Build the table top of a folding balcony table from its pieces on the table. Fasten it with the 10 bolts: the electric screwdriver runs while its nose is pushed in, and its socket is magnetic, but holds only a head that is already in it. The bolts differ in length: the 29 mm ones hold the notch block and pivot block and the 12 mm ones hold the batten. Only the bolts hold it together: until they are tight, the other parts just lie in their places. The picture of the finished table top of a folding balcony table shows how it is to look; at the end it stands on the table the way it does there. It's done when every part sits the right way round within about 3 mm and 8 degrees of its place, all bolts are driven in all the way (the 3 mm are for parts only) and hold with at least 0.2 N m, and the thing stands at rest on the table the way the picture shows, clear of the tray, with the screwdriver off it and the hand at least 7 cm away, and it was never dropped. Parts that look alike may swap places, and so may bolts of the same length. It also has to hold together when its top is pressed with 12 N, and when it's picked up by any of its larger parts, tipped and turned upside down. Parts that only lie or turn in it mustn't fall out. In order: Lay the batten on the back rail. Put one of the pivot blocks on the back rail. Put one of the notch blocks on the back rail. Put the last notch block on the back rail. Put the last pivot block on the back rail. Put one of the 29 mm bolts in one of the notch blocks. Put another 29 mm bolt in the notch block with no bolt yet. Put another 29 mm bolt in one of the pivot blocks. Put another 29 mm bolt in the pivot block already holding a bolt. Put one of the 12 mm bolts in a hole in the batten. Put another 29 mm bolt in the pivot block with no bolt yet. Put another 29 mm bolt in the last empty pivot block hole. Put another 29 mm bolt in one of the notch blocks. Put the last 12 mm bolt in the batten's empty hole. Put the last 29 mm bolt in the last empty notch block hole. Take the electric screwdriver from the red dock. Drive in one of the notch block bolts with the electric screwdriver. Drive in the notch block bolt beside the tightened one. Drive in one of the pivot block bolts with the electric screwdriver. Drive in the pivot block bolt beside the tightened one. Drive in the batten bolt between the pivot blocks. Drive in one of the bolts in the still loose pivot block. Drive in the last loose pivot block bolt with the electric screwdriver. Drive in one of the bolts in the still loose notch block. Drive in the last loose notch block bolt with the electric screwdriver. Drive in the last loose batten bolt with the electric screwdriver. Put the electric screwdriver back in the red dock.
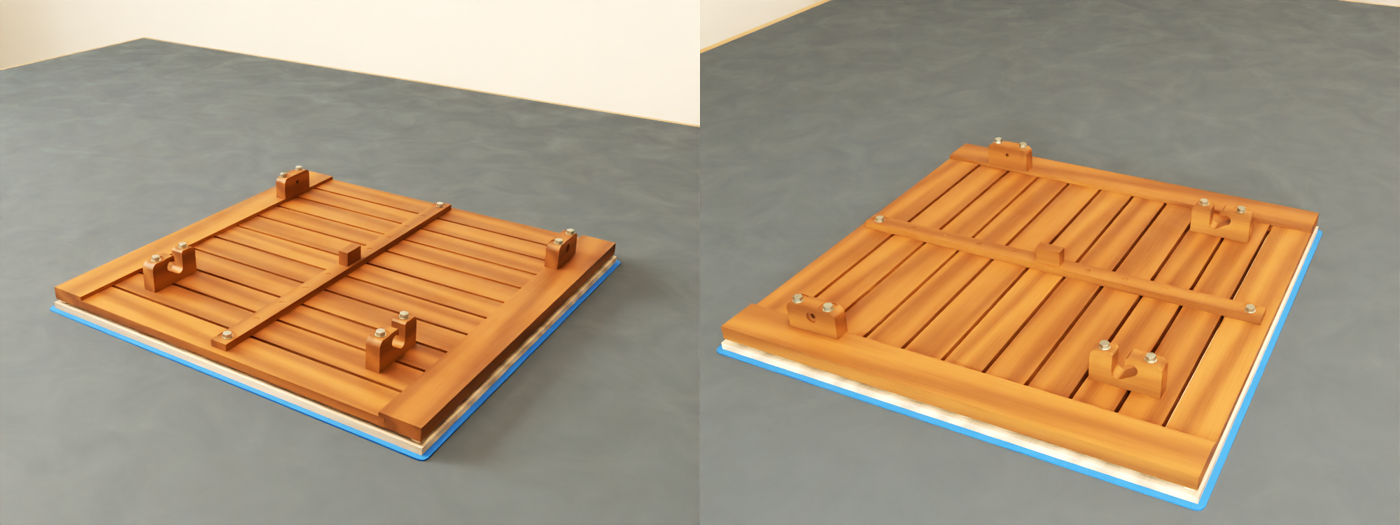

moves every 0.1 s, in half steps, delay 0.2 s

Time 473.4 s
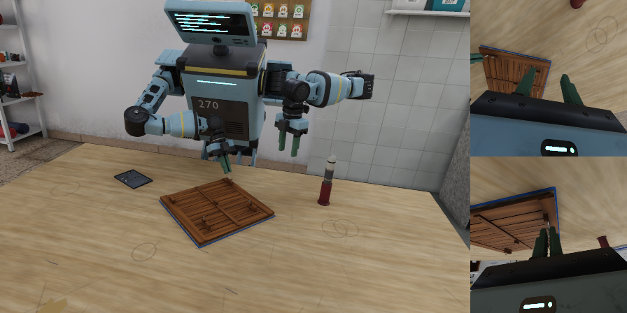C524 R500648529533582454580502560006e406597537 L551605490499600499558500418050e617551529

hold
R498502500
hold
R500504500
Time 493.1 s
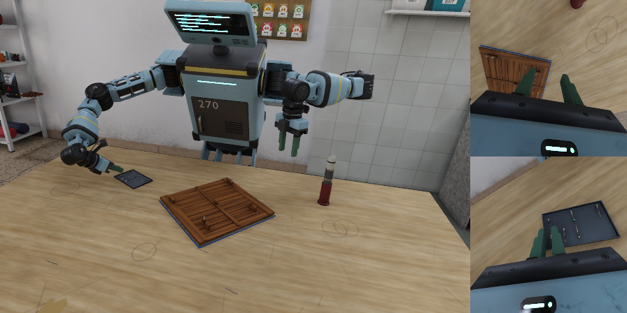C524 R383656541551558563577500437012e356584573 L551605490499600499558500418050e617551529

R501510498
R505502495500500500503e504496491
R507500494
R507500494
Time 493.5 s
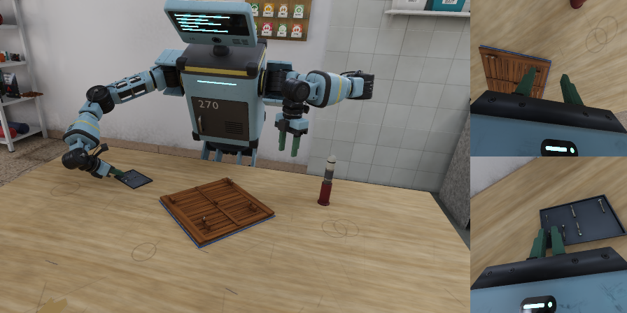C524 R383660541551558563577500437012e358586571 L551605490499600499558500418050e617551529

R503500497500500500495
hold
hold
R499498502
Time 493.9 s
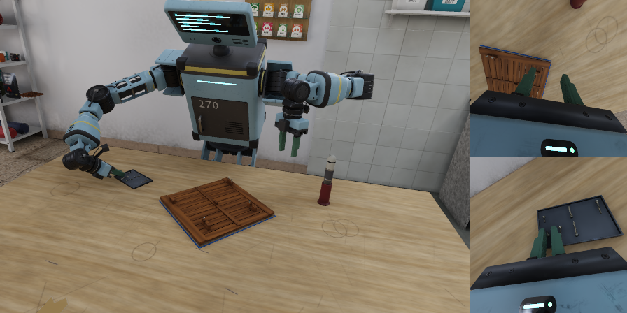C524 R384660540551558563578500437010e358586570 L551605490499600499558500418050e617551529

hold
R498500500
hold
hold
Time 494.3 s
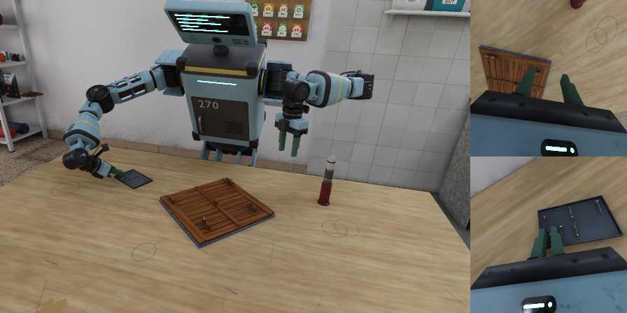C524 R384659540551559563577500437010e358586571 L551605490499600499558500418050e617551529

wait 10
R500500500500494500500
R500500502500482500500
R500498502500470500500
R500500500500466500500
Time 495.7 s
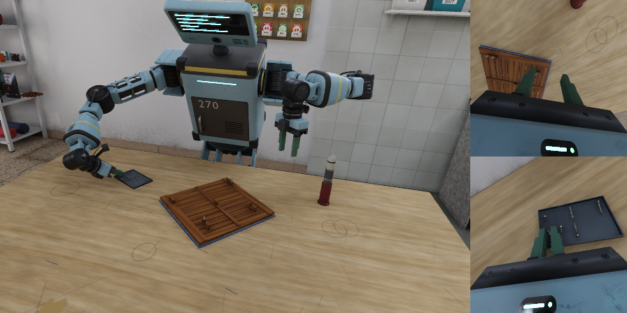C524 R384659541547558566581500442010e359586569 L551605490499600499558500418050e617551529

R500502500500466500500
R501502498500468500500
R501502498500474500500
R500502500
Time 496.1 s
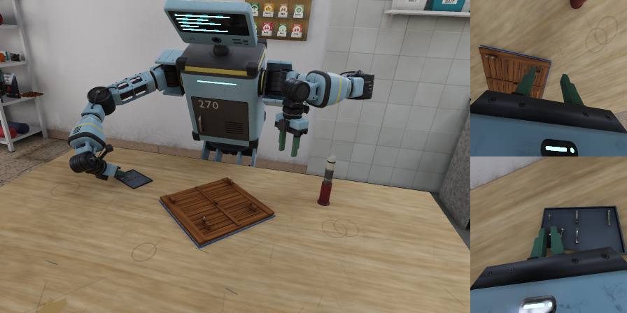C524 R384660540530558576593500464010e362586564 L551605490499600499558500418050e617551529

R499504502500496502500
R498504500
R502504500500500500500
hold
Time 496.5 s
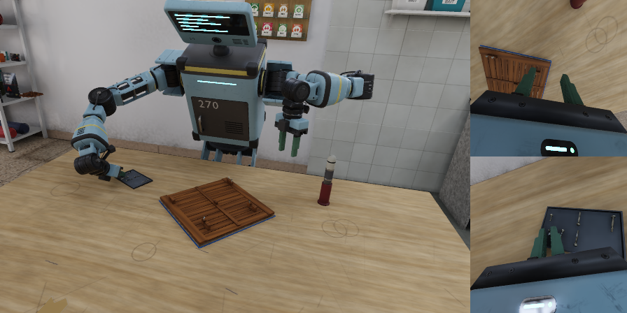C524 R384660540524559577595500470010e363587563 L551605490499600499558500418050e617551529

R500500500
hold
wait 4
R500500500500500500490
hold
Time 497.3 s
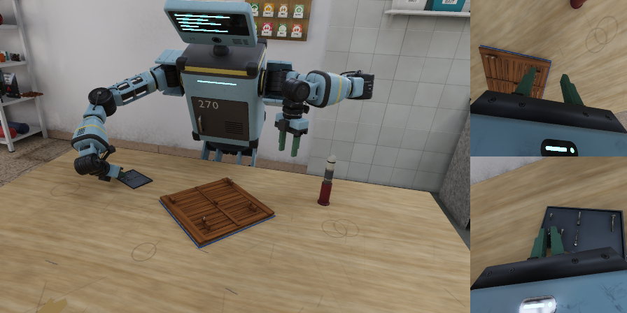C524 R384660540525558577595500469010e363587563 L551605490499600499558500418050e617551529

hold
hold
hold
hold
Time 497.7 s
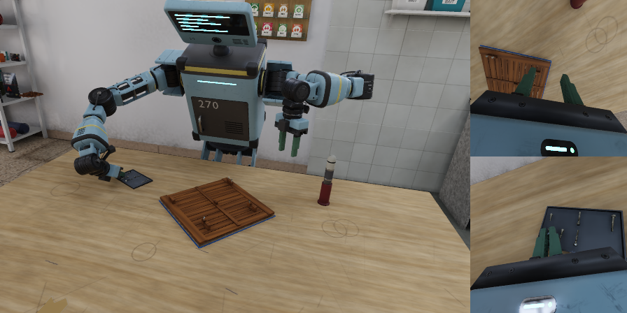C524 R384660540525558577595500469005e363587563 L551605490499600499558500418050e617551529

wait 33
R500492500
R500480500
R517474496494504501500
R541476490485508506500
R560482485476512510500
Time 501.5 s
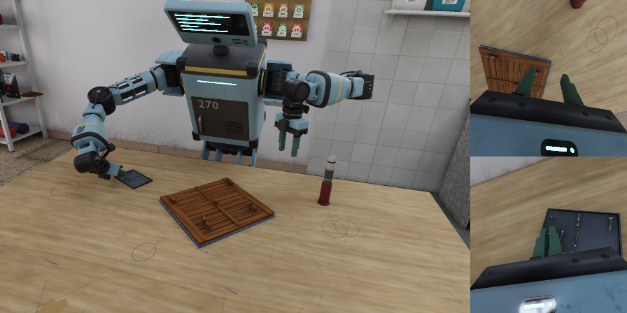C524 R385657540525560576595500468005e362585564 L551605490499600499558500418050e617551529

R572492482472514511500
R576498481470514512500
R573500480470514514500
R573498480470516514500e496486501
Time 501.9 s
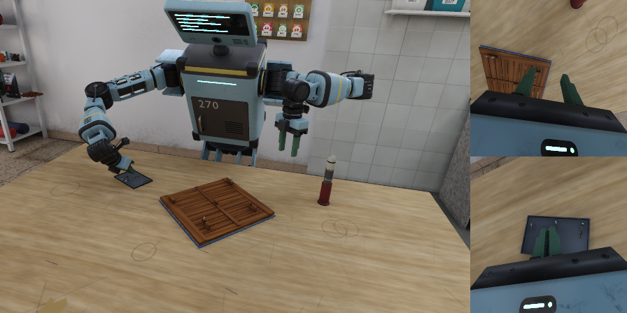C524 R400655536525576560592501460005e358581568 L551605490499600499558500418050e617551529

R573498480470516514500
R571500480470514514500
R569498480471514516500
R567496479471516518500
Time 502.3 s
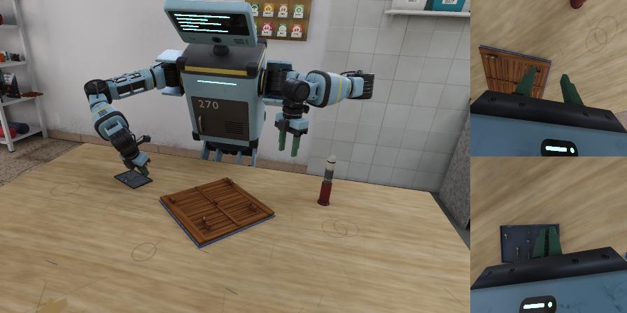C524 R414655532522588542587501451005e358579567 L551605490499600499558500418050e617551529

R564494476473516517500
R564494476474514519500e530494455
R563496480474514519500
R565496481474514521500
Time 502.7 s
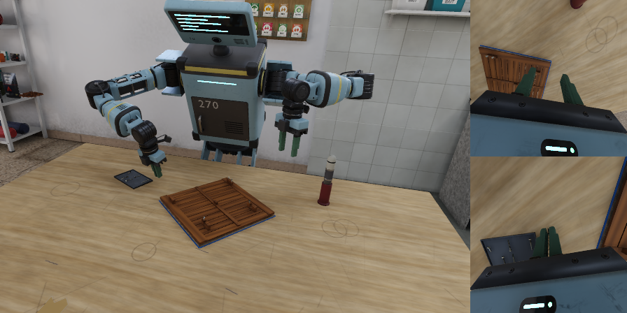C524 R428654527513597520581501441005e361579562 L551605490499600499558500418050e617551529

R567494479474514521500
R569492479475514523500
R569490480477516522500
R569488480477516522500
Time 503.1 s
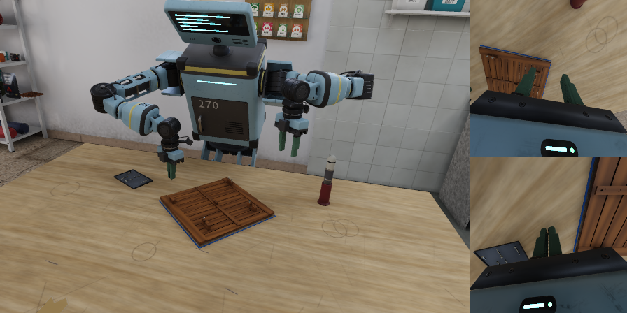C524 R445652522496600498573501432005e376579546 L551605490499600499558500418050e617551529

R567488479477514524500
R567490479479514524500
R565492481479514522500
R554500484482512519500
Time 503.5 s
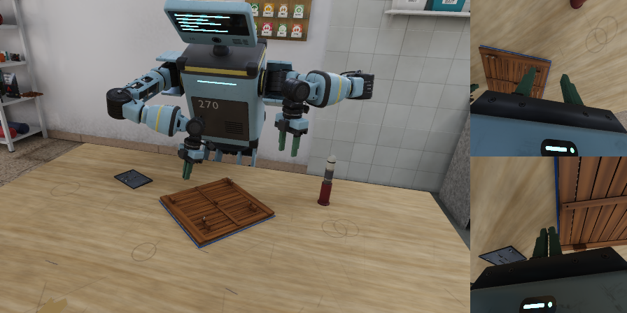C524 R460650518477596483564501424005e398580534 L551605490499600499558500418050e617551529

R542508487485508516500
R525514494490506511500
R510516498
R500514500
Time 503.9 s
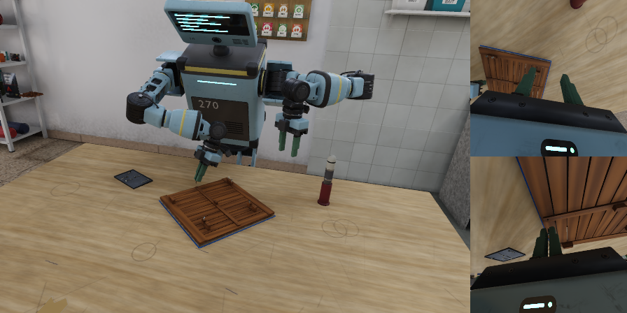C524 R469651515464590474559500419005e415582529 L551605490499600499558500418050e617551529

hold
hold
hold
hold
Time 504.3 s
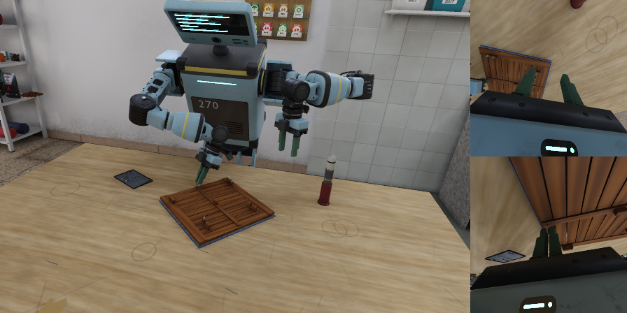C524 R469653515464590474559500419005e415583529 L551605490499600499558500418050e617551529

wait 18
R500504502
R500508502
R500508502
R500508502
R500506502
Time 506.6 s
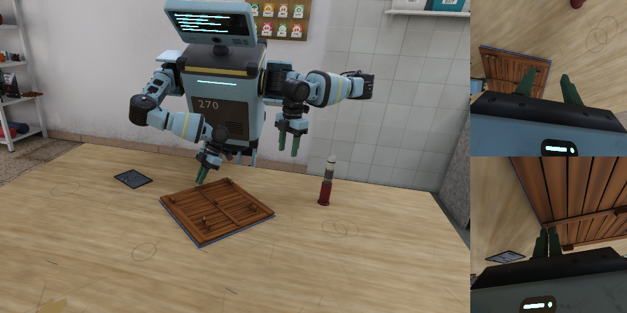C524 R469654515464590474559500419005e415584530 L551605490499600499558500418050e617551529

R500504502
hold
R500502500
R500502500
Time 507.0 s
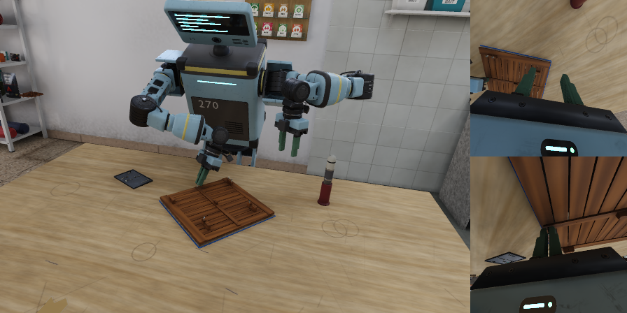C524 R469655516464590474559500419005e415584530 L551605490499600499558500418050e617551529

R502504500
hold
R500502500
hold
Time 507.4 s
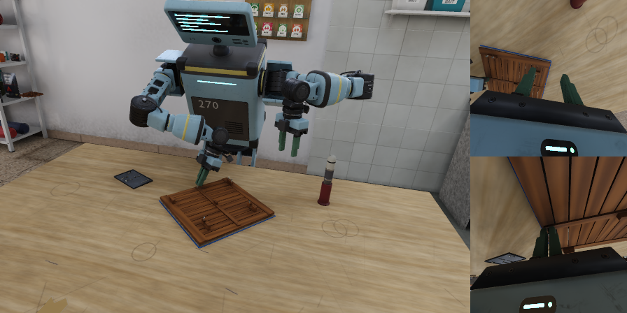C524 R469655516464590474558500419005e416585530 L551605490499600499558500418050e617551529

R500502500
R500504500
hold
R500502500
R498504500
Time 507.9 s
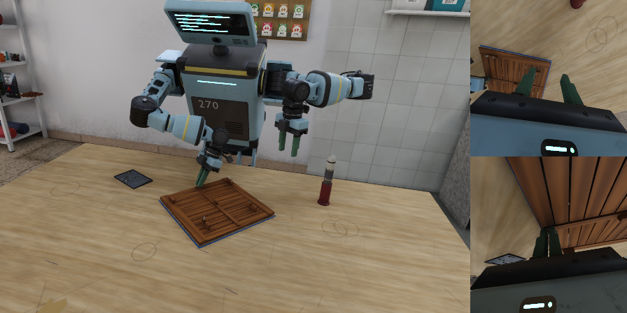C524 R469656516464590474558500419005e416585530 L551605490499600499558500418050e617551529

hold
R500502502
R502502501
hold
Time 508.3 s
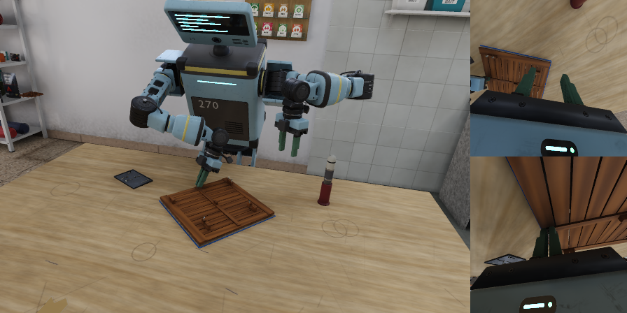C524 R469657516464590474558500419005e416585530 L551605490499600499558500418050e617551529

R500502500
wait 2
R500502502
R500504502
hold
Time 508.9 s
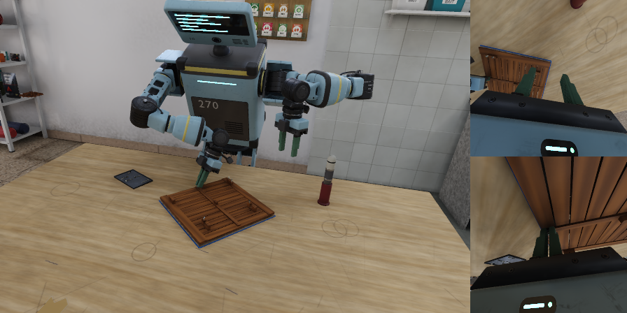C524 R469657516464590474559500419005e416586530 L551605490499600499558500418050e617551529

R500500500
hold
hold
hold
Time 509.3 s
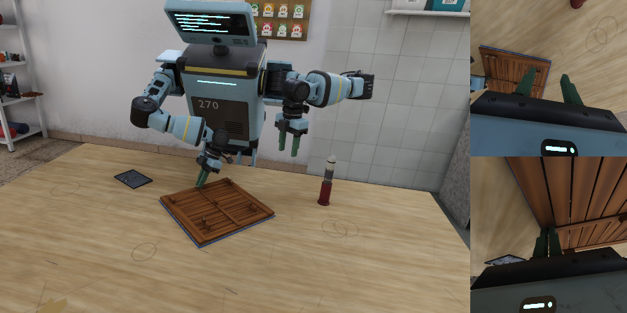C524 R469657516464590474559500419005e416586530 L551605490499600499558500418050e617551529

hold
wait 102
R500500500500500500514
R500500500500500500506
hold
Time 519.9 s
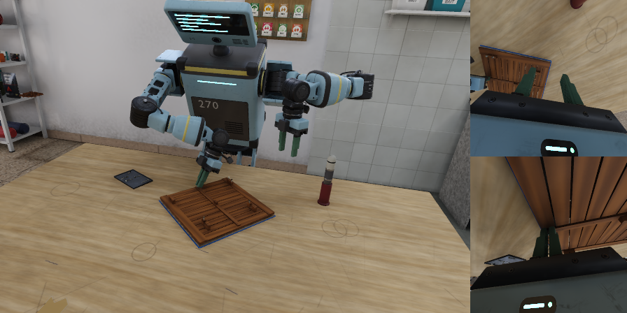C524 R469657516464590474559500419009e416586530 L551605490499600499558500418050e617551529

hold
hold
hold
hold
hold
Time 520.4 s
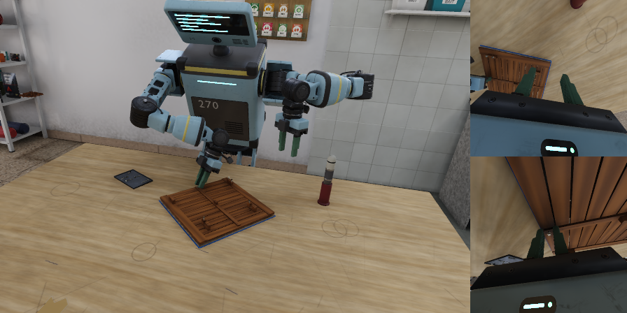C524 R469657516464590474559500419011e416586530 L551605490499600499558500418050e617551529

R500500500500500500503
hold
R500496502
R503488503
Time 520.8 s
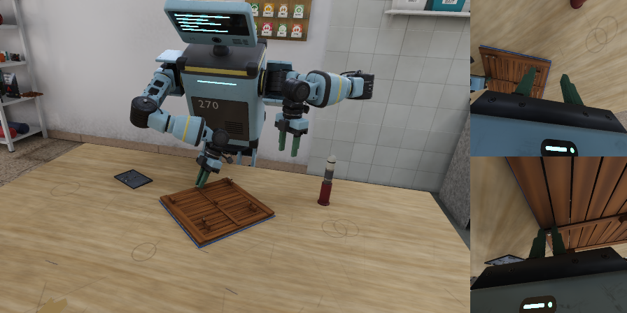C524 R469657516464590474559500419014e416586530 L551605490499600499558500418050e617551529

R505476503500500500504
R505466505
R505464503500500500511e502468491
R503474503
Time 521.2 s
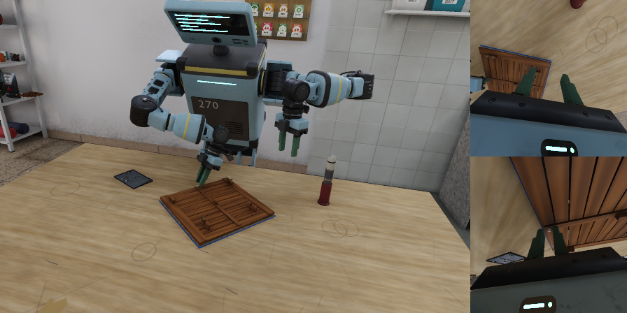C524 R470652517464590474559500419018e416583529 L551605490499600499558500418050e617551529

R502486501
hold
hold
hold
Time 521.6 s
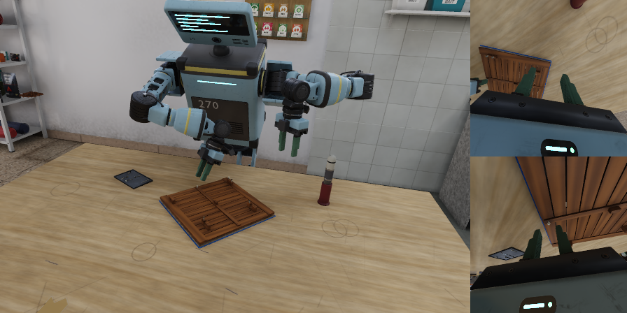C524 R471649517464590474559500419029e416580528 L551605490499600499558500418050e617551529

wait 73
R500498500
R496490499501500498500
R489480499503498495500
R468486502509496487500
R444500506517496479500
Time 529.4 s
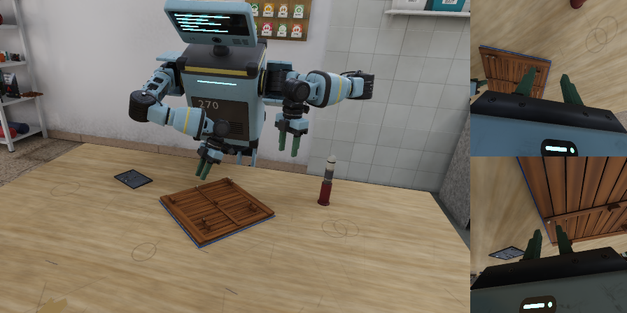C524 R470647517465590475559500419029e416579528 L551605490499600499558500418050e617551529

R430506509520496474500
R427506512522496472500
R425506515524496471500
R424508511524494471500
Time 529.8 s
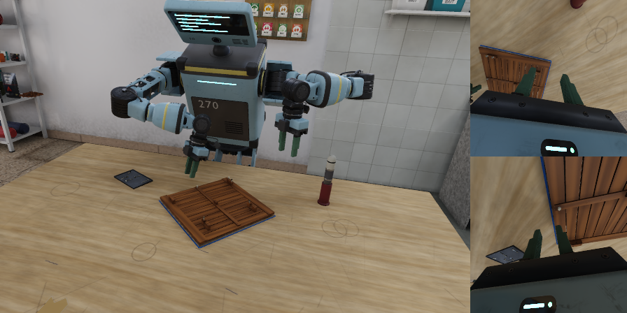C524 R456647519484598488562500421029e391578536 L551605490499600499558500418050e617551529

R426508508524494471500
R428504510524496471500
R428502510524496471500
R429500512526494471500
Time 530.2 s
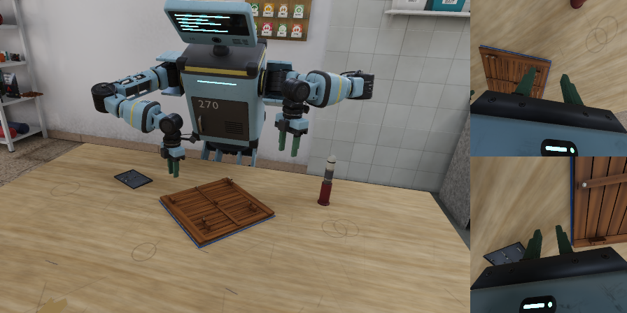C524 R442648521503600503565500424029e374578548 L551605490499600499558500418050e617551529

R427500512526494473500
R426500510526494473500
R425502513524494473500
R424504517524494473500
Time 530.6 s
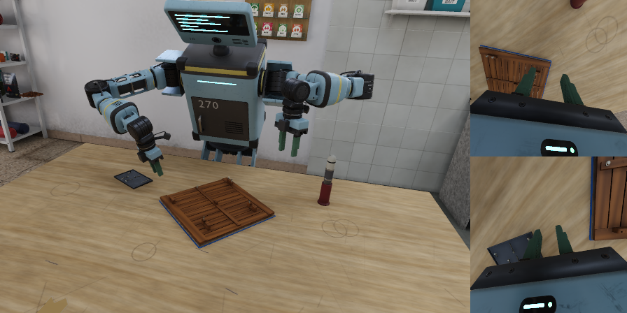C524 R424648524526593525568500426029e359578565 L551605490499600499558500418050e617551529

R422504518527494475500e487504524
R424502517527494475500
R427498514527494475500
R431498511525494475500
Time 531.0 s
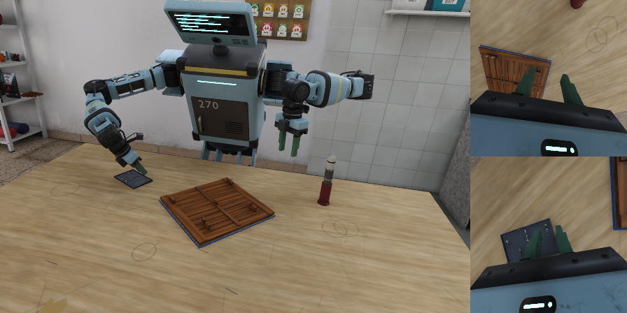C524 R407649528543580543571500429029e356580571 L551605490499600499558500418050e617552529

R442500508522496480500
R456504505517496485500
R474512502510498491500
R488518503
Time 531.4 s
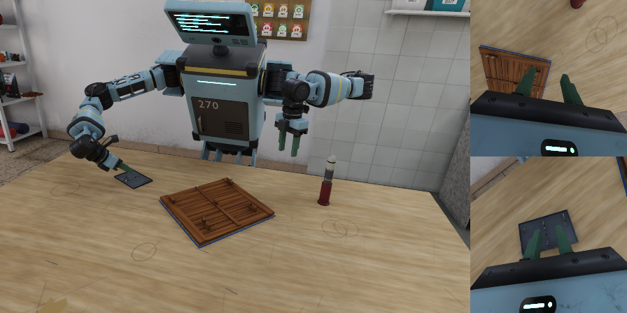C524 R394649529553564556573500431029e358583569 L551605490499600499558500418050e617551529

hold
R500504500
hold
hold
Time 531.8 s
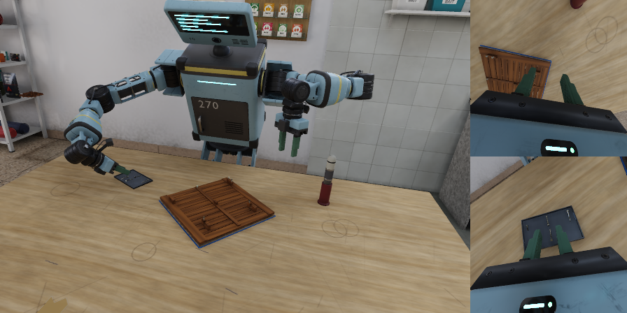C524 R393651530554562557573500432029e359585569 L551605490499600499558500418050e617551529

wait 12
R500500500500500500492
R500508502
R501520504500500500486
R501532504
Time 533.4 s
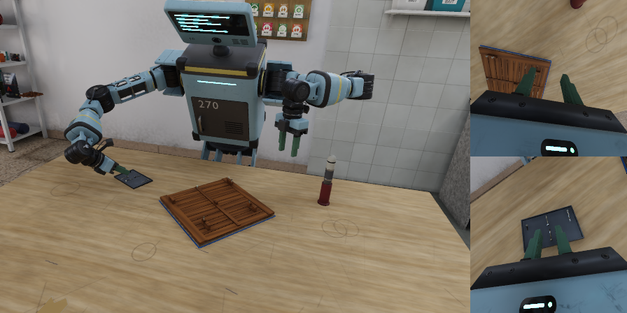C524 R393652530553562557573500432021e359585569 L551605490499600499558500418050e617551529

R500540502
R498536500
R498526500
R498514499
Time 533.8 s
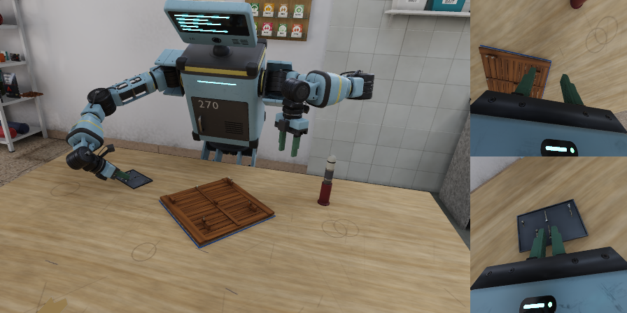C524 R393659531554562557573500432012e361589567 L551605490499600499558500418050e617552529

R500506500500500500503
hold
R500504502500498502485
hold
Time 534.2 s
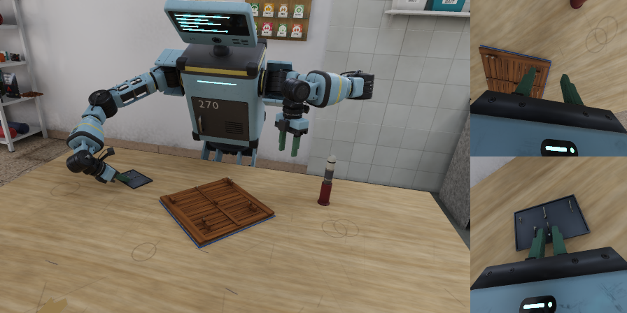C524 R393660530554562557573500432015e362590567 L551605490499600499558500418050e617551529

R498504500498500500500
hold
hold
R499504502
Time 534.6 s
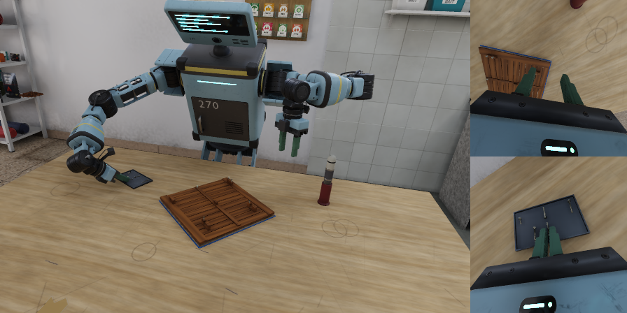C524 R393660530554562557573499432006e362590567 L551605490499600499558500418050e617551529

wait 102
R500500500
R500490500
R502476500500502502500e492480502
R507472494506508507500
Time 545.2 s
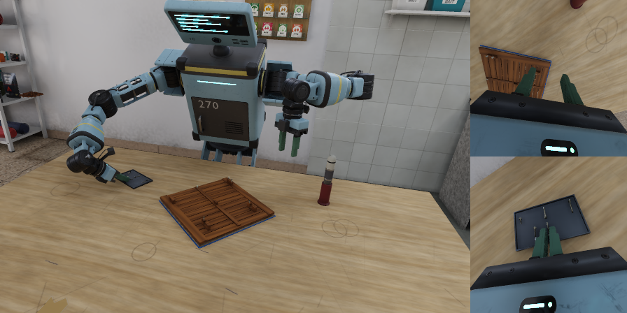C524 R393660530553563557573500432006e361589567 L551605490499600499558500418050e617552529

R514476488512516514500
R519486487517520518500
R520490483517522520500
R520492483516524521500
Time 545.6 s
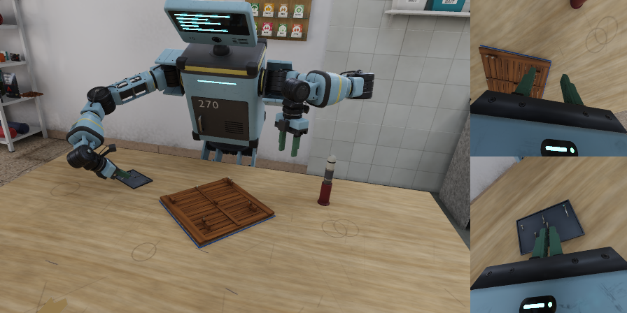C524 R395655528553563556565512425006e361586566 L551605490499600499558500418050e617551529

R520494483516526521500
R522494482517526520500
R522496482517524520500
R522496482516524521500
